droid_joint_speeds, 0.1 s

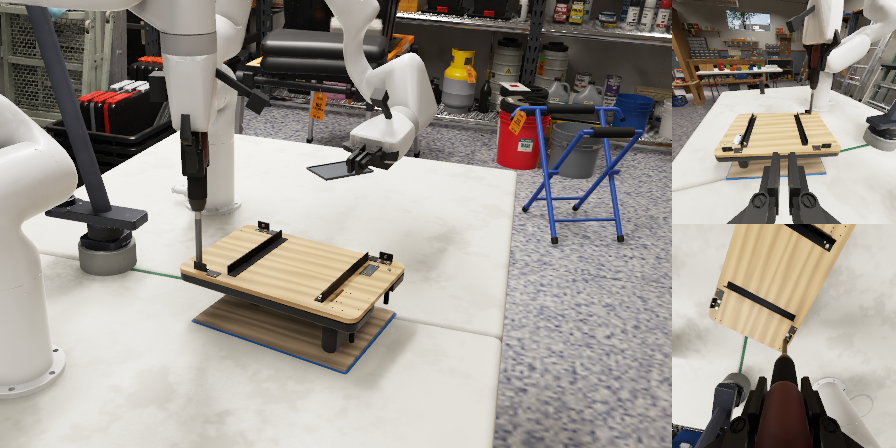R joints -8 -59 39 142 33 89 0, 237 -117 278, 2 1 -100, 26 -97 -1, 33. L joints -1 14 -11 129 64 98 -148, 419 172 203, -26 -95 -18, -97 26 0, 8. Camera 670 -1010 610, -22 89 -40, 96 26 5

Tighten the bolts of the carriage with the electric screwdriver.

[0.02, -0.02, 0.02, 0.06, 0.02, -0.04, 0.00, 1.00, 0.00, 0.00, 0.00, 0.00, 0.00, 0.00, 0.00, 0.90]
